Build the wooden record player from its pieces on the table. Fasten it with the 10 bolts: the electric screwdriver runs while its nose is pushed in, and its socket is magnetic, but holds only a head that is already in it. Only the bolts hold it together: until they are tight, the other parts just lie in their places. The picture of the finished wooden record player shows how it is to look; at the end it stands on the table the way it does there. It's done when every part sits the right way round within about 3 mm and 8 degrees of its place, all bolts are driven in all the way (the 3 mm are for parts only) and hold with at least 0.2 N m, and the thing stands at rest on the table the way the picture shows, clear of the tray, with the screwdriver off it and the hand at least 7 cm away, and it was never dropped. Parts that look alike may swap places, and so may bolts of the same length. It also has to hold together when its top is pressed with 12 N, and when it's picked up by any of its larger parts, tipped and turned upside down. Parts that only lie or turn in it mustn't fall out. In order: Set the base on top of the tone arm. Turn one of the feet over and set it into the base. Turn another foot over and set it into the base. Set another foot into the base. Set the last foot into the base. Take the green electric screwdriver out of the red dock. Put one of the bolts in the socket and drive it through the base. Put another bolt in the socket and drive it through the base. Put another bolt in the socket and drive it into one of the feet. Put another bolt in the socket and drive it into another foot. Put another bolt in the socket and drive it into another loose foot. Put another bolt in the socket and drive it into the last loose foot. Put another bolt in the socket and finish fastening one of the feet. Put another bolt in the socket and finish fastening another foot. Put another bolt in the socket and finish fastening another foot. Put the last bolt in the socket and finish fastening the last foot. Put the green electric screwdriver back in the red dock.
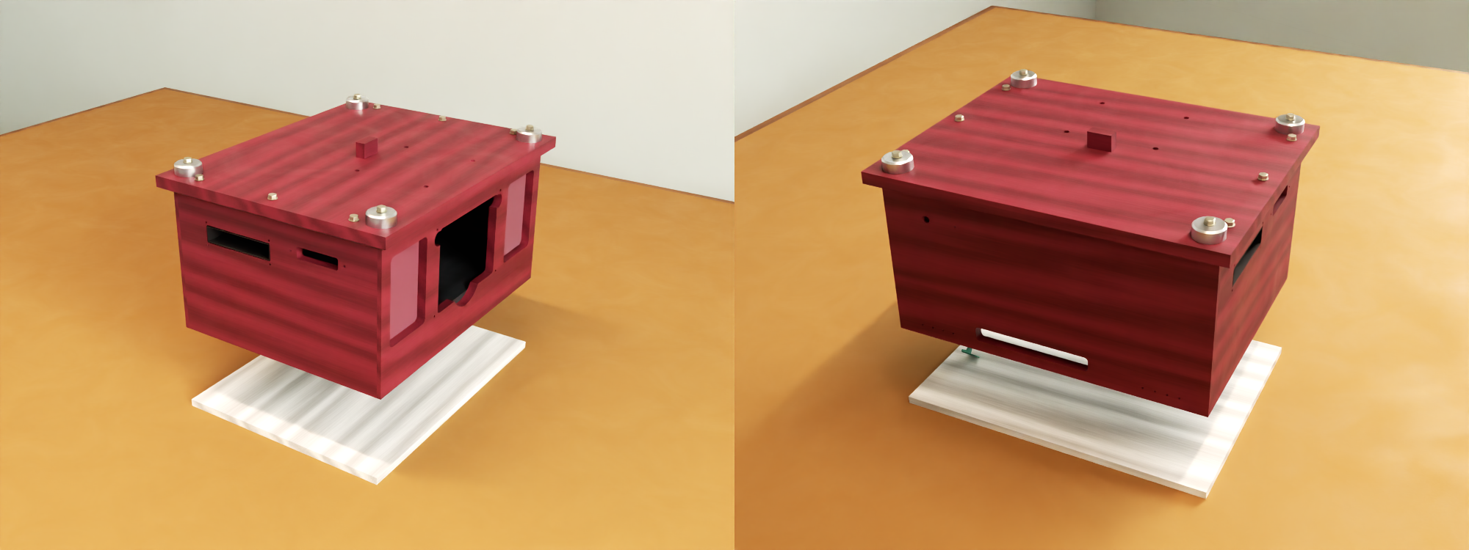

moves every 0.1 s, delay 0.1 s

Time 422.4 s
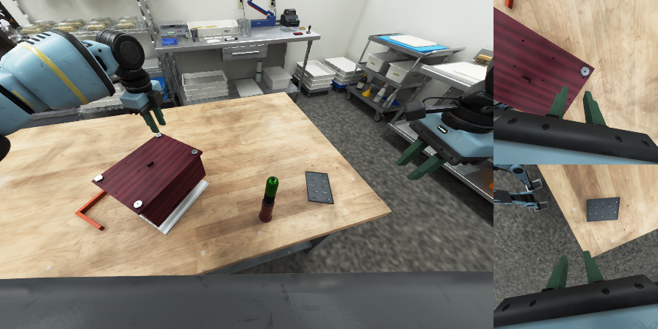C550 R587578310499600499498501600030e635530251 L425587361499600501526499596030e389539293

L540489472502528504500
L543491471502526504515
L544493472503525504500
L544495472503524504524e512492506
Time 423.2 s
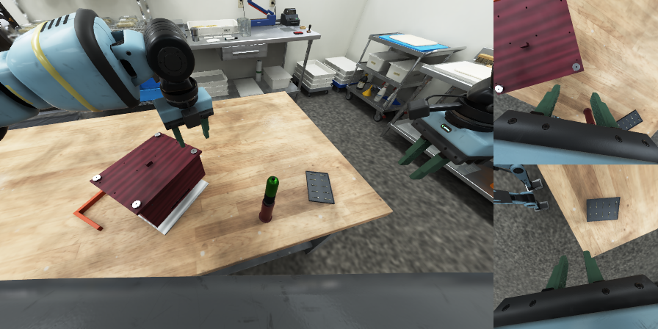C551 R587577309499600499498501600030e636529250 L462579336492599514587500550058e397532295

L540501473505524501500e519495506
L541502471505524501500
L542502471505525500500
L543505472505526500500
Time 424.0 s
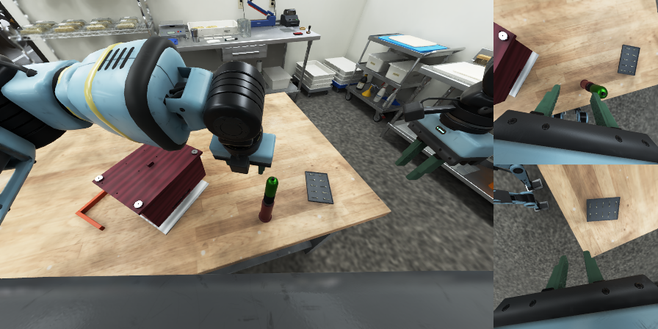C551 R587578310499600499498501600030e635530251 L498583314508595531597500475058e416532302

L523512486507516497500
L514509492505508497500
L506505496
hold
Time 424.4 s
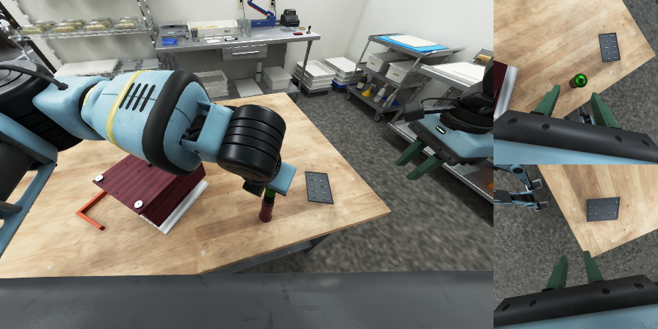C550 R587578310499600499498501600030e635530251 L508587308520591537588500452058e421535303

L500500500
hold
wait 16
L501502501
L501505502
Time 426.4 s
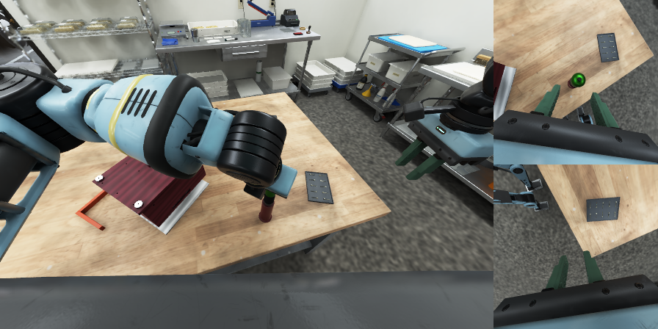C550 R587578310499600499498501600030e635530251 L508588307521590537588500452058e422535303

L503511504
L507518508
L508523510500500500496
L507526511e506513502
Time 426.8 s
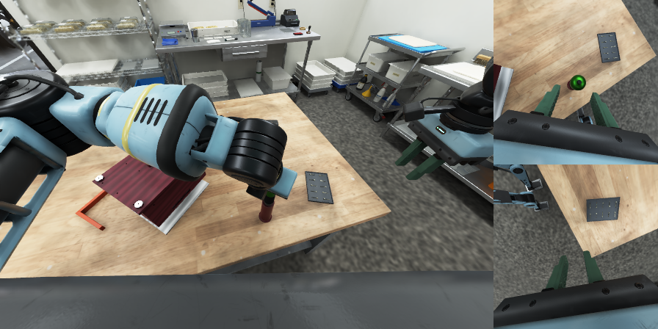C550 R587578310499600499498501600030e635530251 L510592309521590537588500452058e423538304

L506526511500500500494
L506525511
L506521508
L505515505
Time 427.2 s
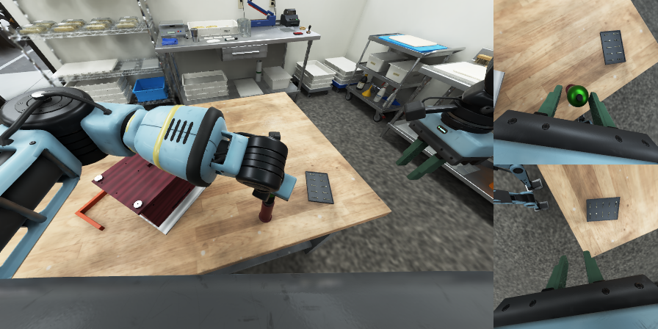C551 R587578310500600499498501600030e635530251 L513603314520591537588500452051e426544304

L502509503
hold
L500500500500500500503
hold
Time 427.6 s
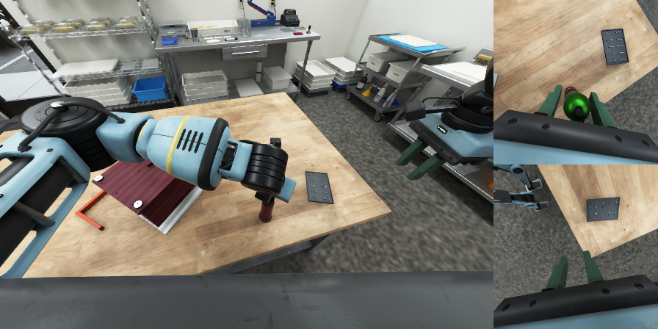C550 R587578310499600499498501600030e635530251 L514608315521590537588500452051e427547305

L500500500
L500500500500500499496
hold
L500500500500500500500
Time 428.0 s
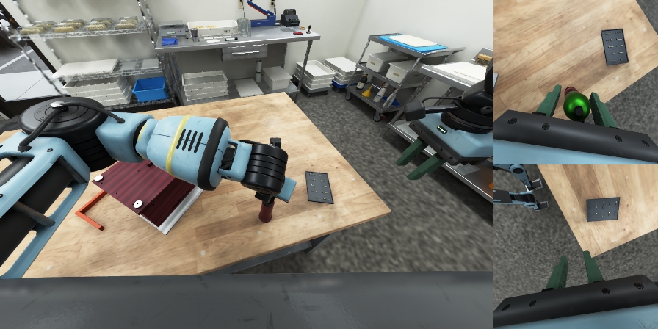C550 R587578310499600499498501600030e635530251 L514608315521590537588499452052e427547304

hold
hold
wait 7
L500500500500500500460
L500500500500500500460
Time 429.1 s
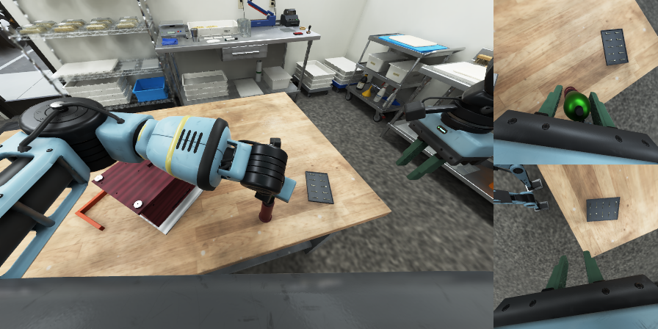C550 R587578310499600499498501600030e635530251 L514608315521590537588499452050e427547304

L500500500500500500460
L500500500500500500464
hold
hold
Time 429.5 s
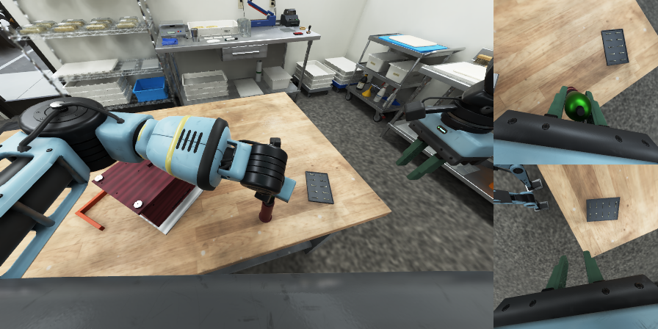C551 R587578310499600499498501600030e636530251 L514608315521590537588500452033e427547304

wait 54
R499502503 L501496500
R497504508500501500500 L501490500500500499500
R495513513500502500500 L501478500e498485500
R494524517500503500487 L500468500
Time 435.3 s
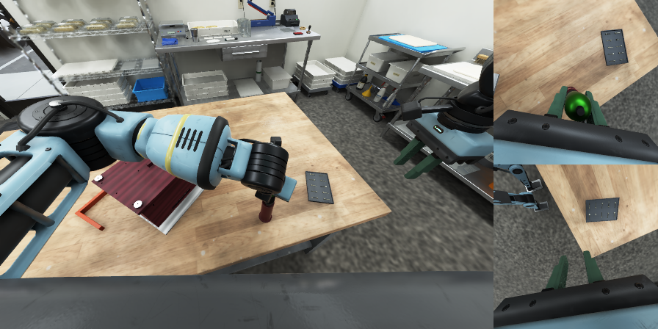C551 R586579311499600499498501600030e635529252 L514606315521590537588500452033e427546304

R493533520500504500500 L500459500
R491537521500504500483 L501453501
R491542521501503500500e489503523 L501450501
R492544521501503500500 L501450500
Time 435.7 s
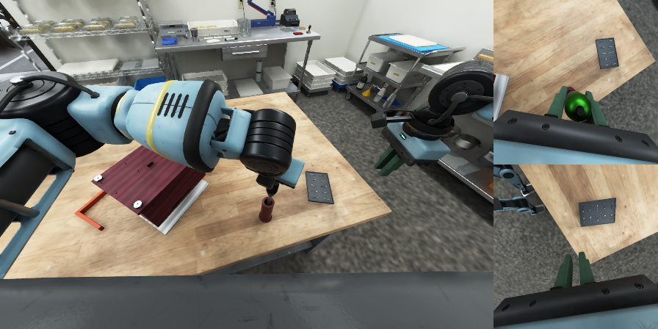C551 R583592320500600499504501600013e631530260 L514589315521590537588499452033e426537304

R492545520501503500500 L498450501
R492546520500503500500 L493454502
R493545519 L486456507
R493547516501502500500e485515522 L480460511e481481493
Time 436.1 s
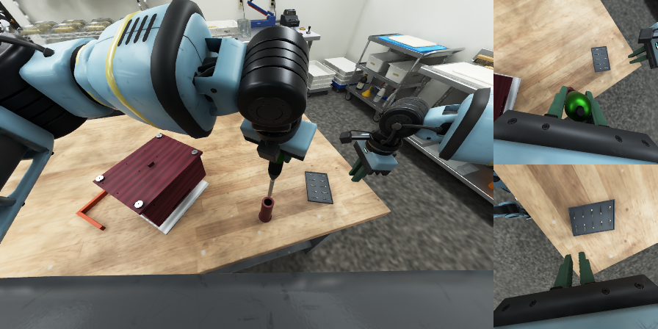C551 R579612329500600499508501600013e625535272 L513569316521590537588499452033e425527302

R494548512501503500500 L474463515
R494547510 L471466517
R496544508501502500500 L468469519
R497541506 L466473520
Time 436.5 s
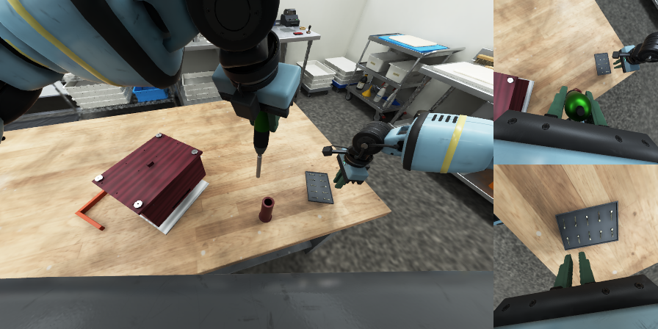C551 R577632335500600499511501599013e619542280 L503552322521590538588499452033e416520299

R498531504e490513510 L467479520
R499519502 L469484518500500500500
R500508501 L476490513e483499493
Re500501500 L485494509
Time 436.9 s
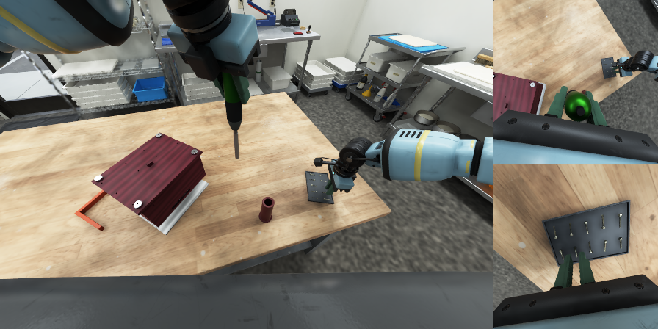C551 R576645336500600499513501599013e615548285 L489543330521590537588499452033e405519295

L493498504
L498497501
hold
R499500500
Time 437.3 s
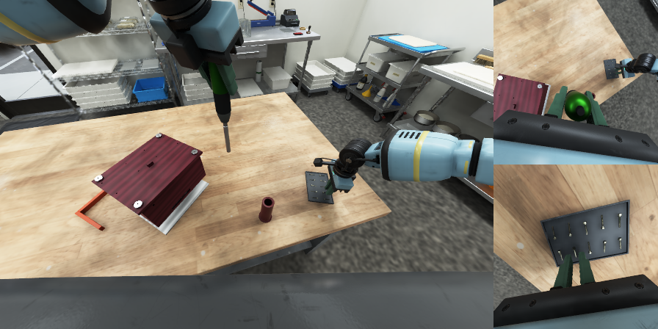C550 R576646336500600500513500599013e614549285 L484542333521590537588499452033e402518294

hold
hold
hold
hold
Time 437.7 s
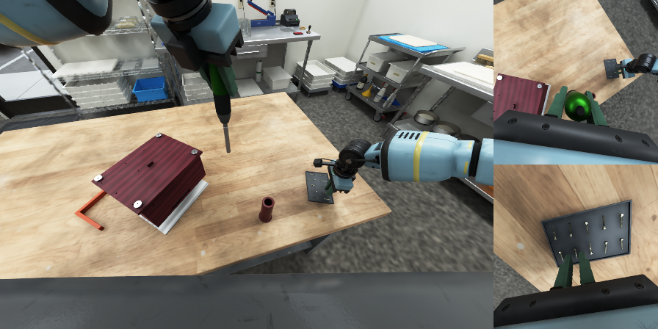C551 R576646336500600500513500599013e614549285 L484542333521590537588499452033e402518294

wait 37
R500501500
R501503501
R501505501
R500506501500501501500
R500506501
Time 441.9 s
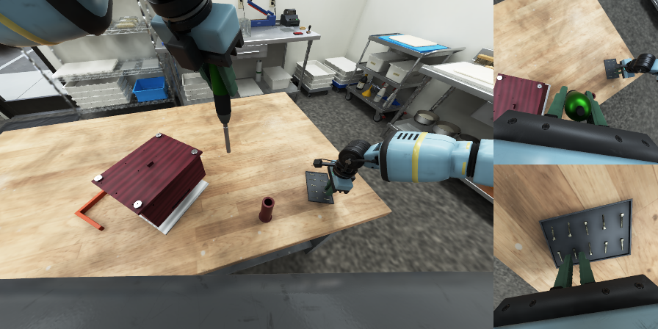C551 R576647337500600500513500599013e614549285 L484542333521590537588499452033e402518294

R500505500
R500505500
R500505500
R500500500
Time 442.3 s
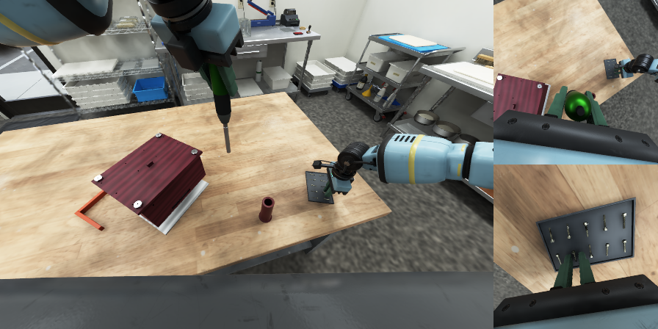C551 R576649337499600500514500599013e614551285 L484542333521590537588499452033e402518294

hold
hold
hold
hold
hold
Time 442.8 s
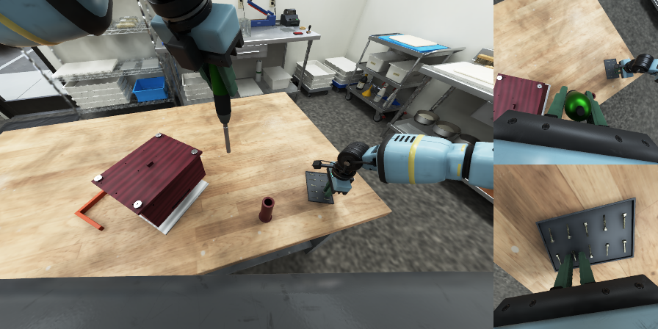C550 R576649337499600500514500599013e614551285 L484542333521590537588499452033e402518294

hold
hold
hold
R500500500500500500494
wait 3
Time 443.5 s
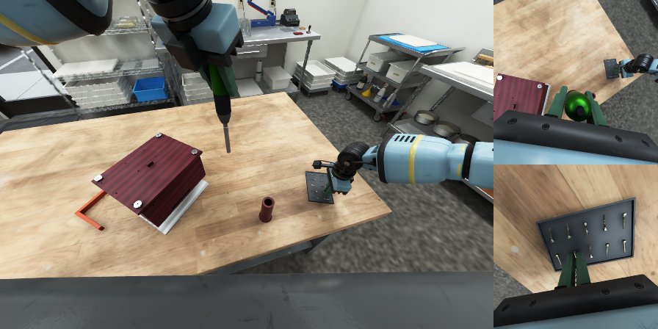C551 R576649337499600500514500599004e614551285 L484542333521590537588499452033e402518294

hold
hold
R499499500
R498498500
R497499501
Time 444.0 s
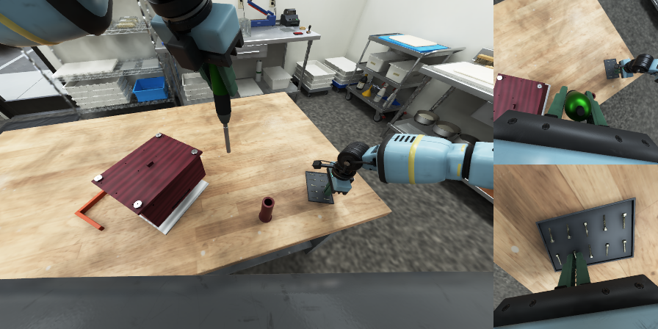C551 R576649337499600500514500599004e614551285 L484542333521590537588499452033e402518294

R497500501
R498501500
R499501499
hold
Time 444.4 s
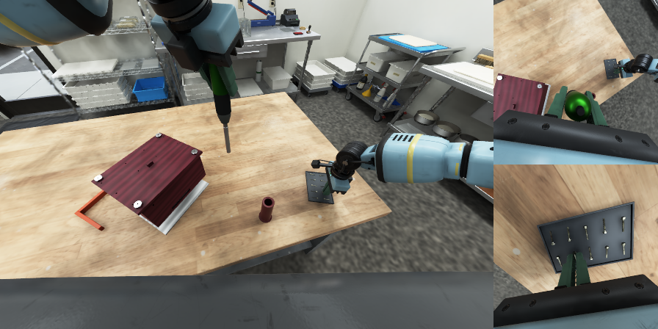C551 R575649337499600500514500599004e613551286 L484542333521590537588499452033e402518294

hold
R500500499500500500495
hold
R501500500
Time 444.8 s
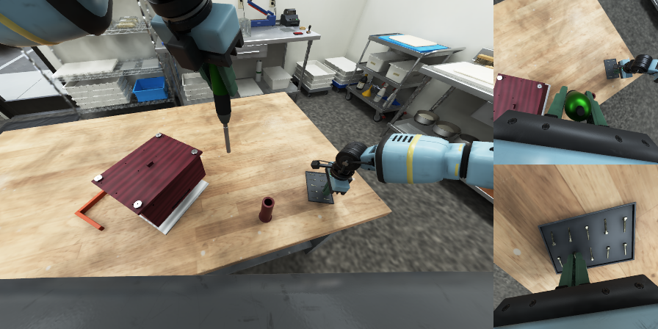C551 R574649337499600500513500599002e613551286 L484542333521590537588499452033e402518294

hold
R500500500
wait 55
R499496500
R497490500 L501498499
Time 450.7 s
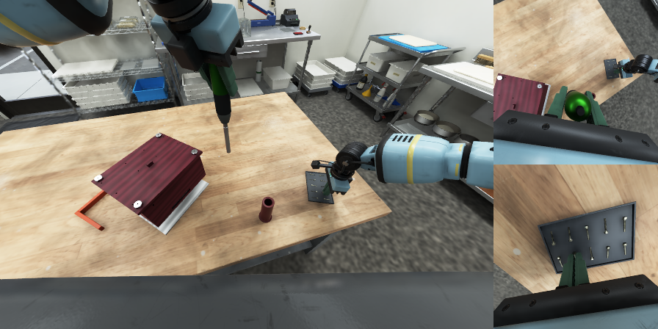C551 R575649337499600500513500599002e613551286 L484542333521590537588499452033e402518294

R493480499 L501497499
R488470497 L501496499
R481463496499498500500 L502497498
R474461497499496500500 L503498498500500501500
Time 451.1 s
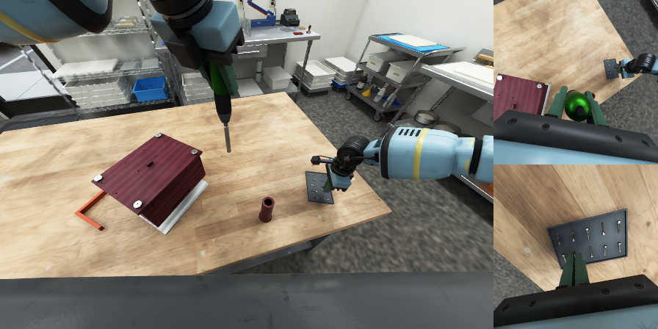C551 R571641336499600500513500599002e614547285 L485541333521590537588499452033e403517294

R467464498499495506500e496484503 L505499497
R462467499498495513500 L506500497
R458470499497495519500 L508500496
R456472500497495522500 L508500495
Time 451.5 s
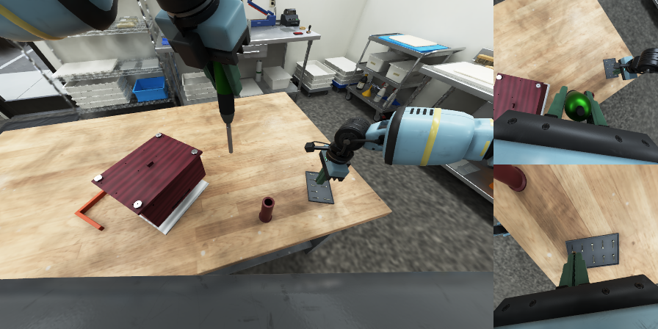C551 R558625335490599498507503600002e613540286 L487541331520591537588500452033e405516294

R454475499497495523500 L506502496
R452475498497495523500e497508503 L502504499
R451477496497496523500 L497504501
R450477495498497522500 L494502503
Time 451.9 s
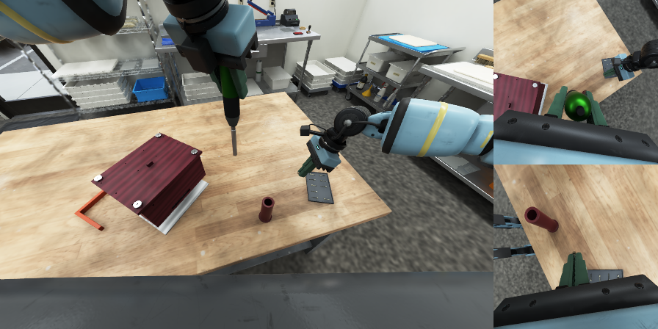C550 R538613335459591492497508600002e613543286 L489542330520591537588500452033e406517295

R450479494499497522500 L495501503
R450480495499496523500
R450481495499496524500e488522507
R450481496499497524500
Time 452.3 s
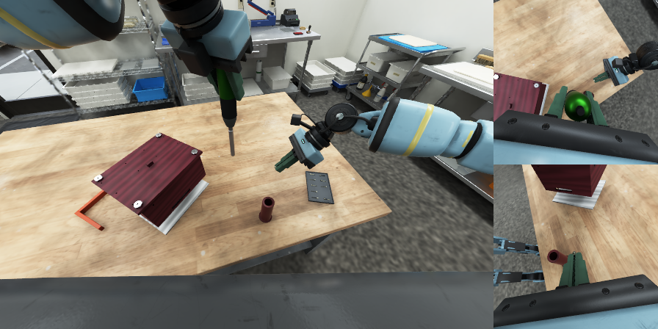C550 R516604332432572487489508599002e610550289 L487543331521591537588500452033e405518295

R449482495499498526500 L497500501
R450485494499498527500 L494501502
R454485494499499528500 L493500503
R460485495498499527500 L494499503
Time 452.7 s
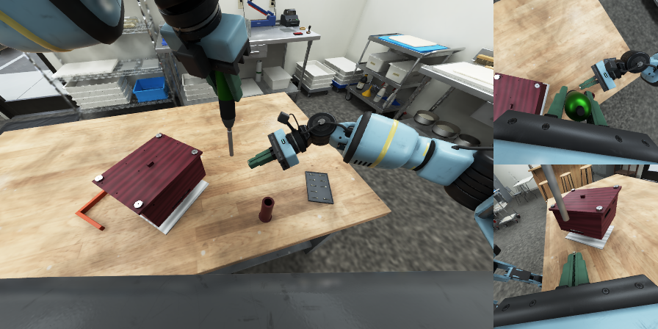C551 R494597331411541482482504598002e602564292 L486544332520591537588500452033e404518295

R471490496498500522500e481536497 L496499502
R482494497498500515500 L497499501
R492497498499500508500 L498499500
L498499500
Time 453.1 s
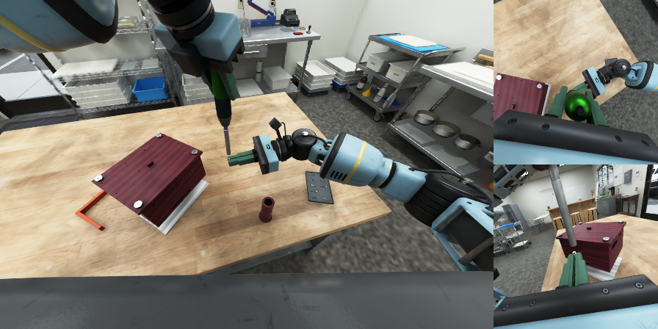C551 R481592329402511481481500598002e594579290 L484544333521591537588500452033e402519294

L499500500
hold
hold
hold
